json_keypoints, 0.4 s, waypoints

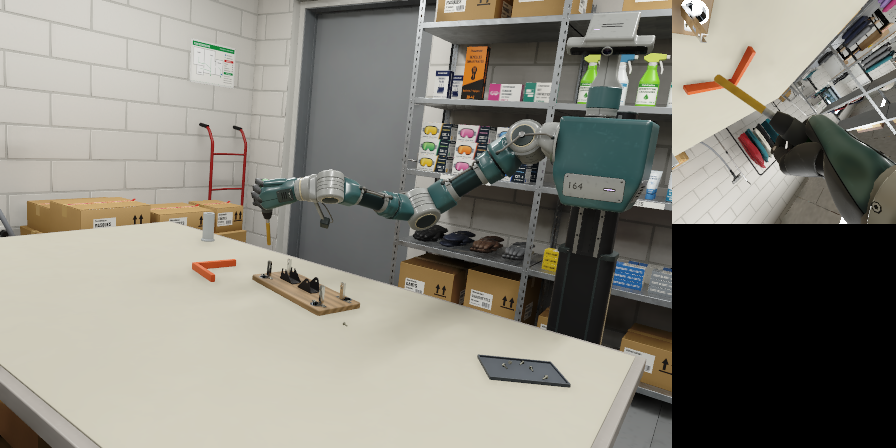R 499 -734 238, -19 -98 5, 91 -20 -36, 0, tips 35 64 102, 20 39 66, 5 38 66, -10 35 60, -23 34 57. Base. Camera 1481 264 420, -79 -58 -18, -60 79 9
{"arm": {"points": [522.1, -616.5, 232.6, 489.7, -732.1, 241.8, 507.9, -736.1, 234.5], "thumb": [34.8, 64.5, 102.3], "index": [20.0, 38.6, 66.0], "middle": [5.4, 37.8, 66.3], "ring": [-9.7, 35.3, 60.0], "little": [-22.8, 34.1, 56.7]}, "base": [0.0, 0.0, 0.000]}

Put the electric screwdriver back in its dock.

{"arm": {"points": [404.8, -615.8, 282.7, 372.7, -731.1, 269.9, 392.2, -734.6, 267.8], "thumb": [34.4, 65.4, 101.7], "index": [20.3, 46.6, 57.0], "middle": [5.5, 45.0, 58.6], "ring": [-11.3, 45.3, 55.0], "little": [-21.8, 41.0, 49.5]}, "base": [-0.1, 0.0, 0.000]}
